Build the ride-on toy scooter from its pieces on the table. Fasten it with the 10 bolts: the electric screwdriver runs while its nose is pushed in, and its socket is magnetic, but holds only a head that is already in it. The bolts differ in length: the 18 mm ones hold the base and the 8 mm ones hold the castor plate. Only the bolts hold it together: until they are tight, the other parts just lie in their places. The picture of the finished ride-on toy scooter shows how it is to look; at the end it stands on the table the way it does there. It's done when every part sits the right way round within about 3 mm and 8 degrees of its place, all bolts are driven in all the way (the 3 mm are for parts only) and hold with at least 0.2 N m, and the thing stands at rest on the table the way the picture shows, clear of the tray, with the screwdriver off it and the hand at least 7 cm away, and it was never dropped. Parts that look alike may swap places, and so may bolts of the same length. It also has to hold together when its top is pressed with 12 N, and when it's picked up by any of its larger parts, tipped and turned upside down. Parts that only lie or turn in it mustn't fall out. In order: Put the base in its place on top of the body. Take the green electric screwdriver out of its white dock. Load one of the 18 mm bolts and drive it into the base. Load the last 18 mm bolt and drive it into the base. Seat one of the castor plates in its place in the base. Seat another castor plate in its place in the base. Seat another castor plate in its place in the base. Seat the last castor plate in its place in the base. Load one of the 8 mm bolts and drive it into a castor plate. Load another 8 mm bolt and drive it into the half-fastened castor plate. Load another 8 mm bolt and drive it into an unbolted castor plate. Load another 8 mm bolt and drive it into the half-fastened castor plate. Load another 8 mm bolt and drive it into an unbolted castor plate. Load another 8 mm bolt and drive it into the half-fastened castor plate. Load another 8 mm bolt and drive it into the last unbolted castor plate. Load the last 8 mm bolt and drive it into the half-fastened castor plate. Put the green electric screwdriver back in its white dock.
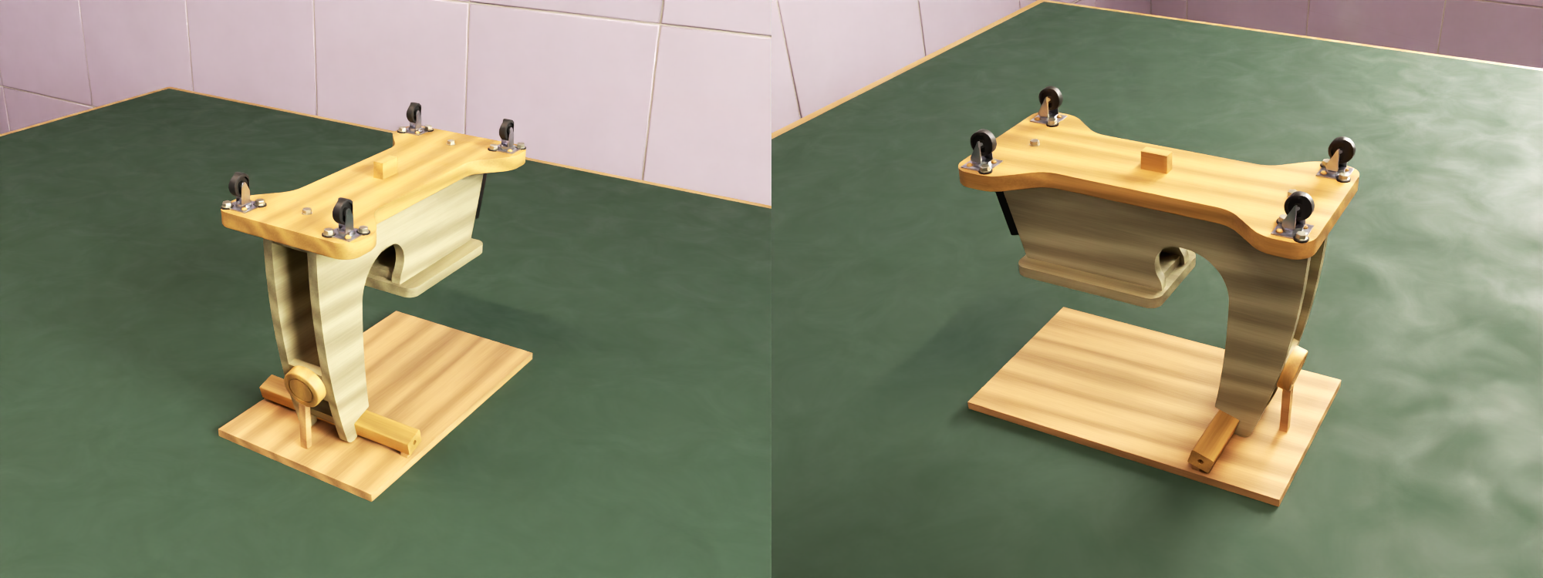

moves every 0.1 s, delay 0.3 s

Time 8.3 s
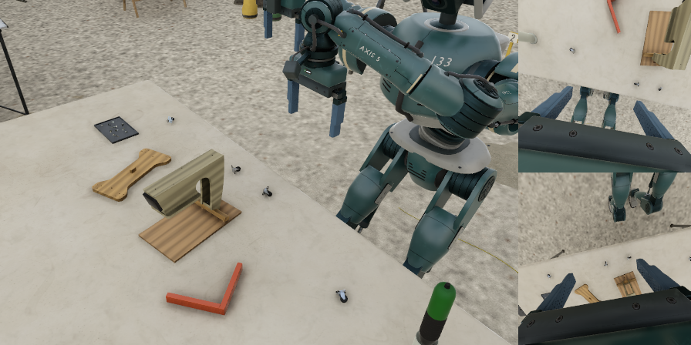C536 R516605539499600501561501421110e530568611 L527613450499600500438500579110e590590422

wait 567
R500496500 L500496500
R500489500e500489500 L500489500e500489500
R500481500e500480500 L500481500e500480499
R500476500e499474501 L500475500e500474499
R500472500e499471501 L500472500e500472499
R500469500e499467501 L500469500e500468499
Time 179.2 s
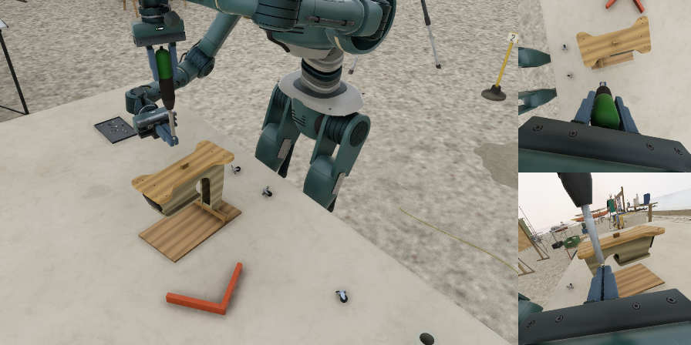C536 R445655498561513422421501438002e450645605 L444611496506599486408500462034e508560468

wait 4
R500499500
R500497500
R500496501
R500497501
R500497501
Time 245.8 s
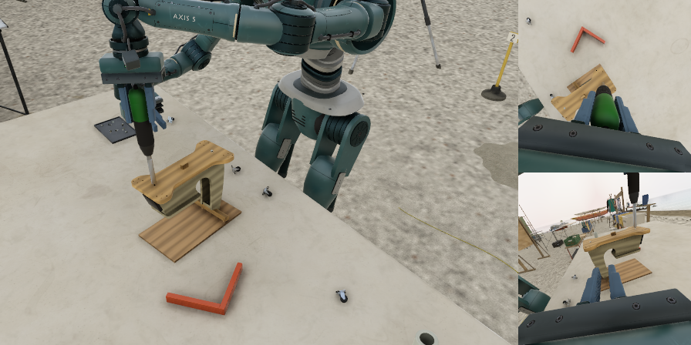C536 R434652511561514422421500438015e447643614 L440611447501599486400501496034e514568459

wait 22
L500502500
L500505500
L500507500
hold
L500506499
hold
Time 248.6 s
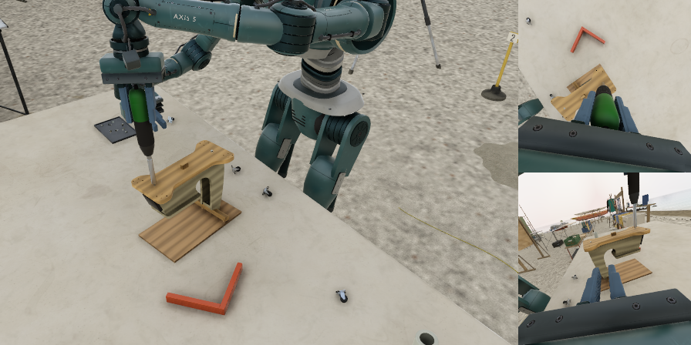C536 R434652511561514422421500438015e447643614 L440612447501599485400500496034e514568459

hold
L500506500
hold
L500506499
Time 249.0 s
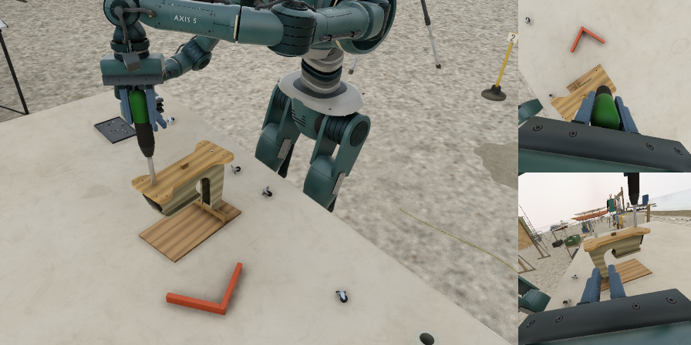C536 R434652512561514422421500438015e447643614 L440612447501599485400500496034e515568459

L500506499
L500507499
hold
hold
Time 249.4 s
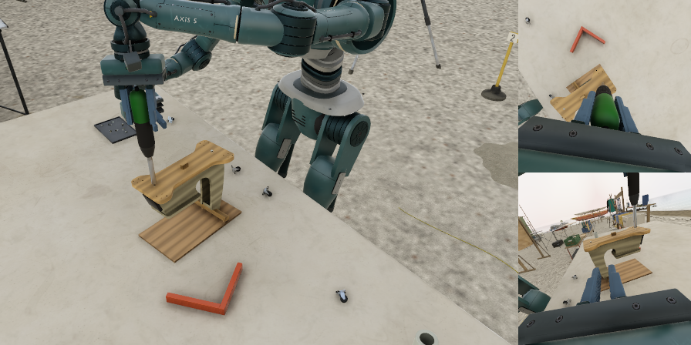C536 R434652512561514422421500438015e447643614 L440612447501599485400500496034e515569459

hold
hold
hold
L500507500
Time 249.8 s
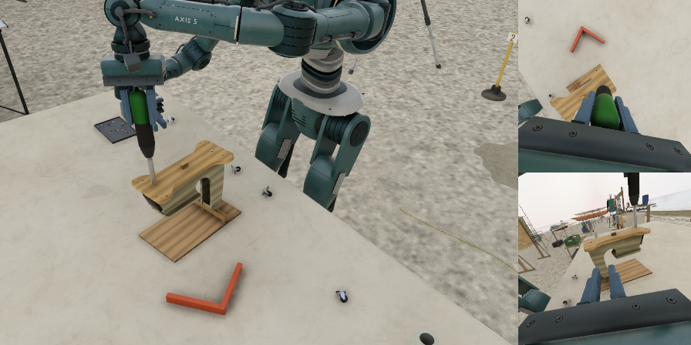C536 R434652512561514422421500438015e447643614 L440613447501599485400500496034e515569459

hold
hold
hold
hold
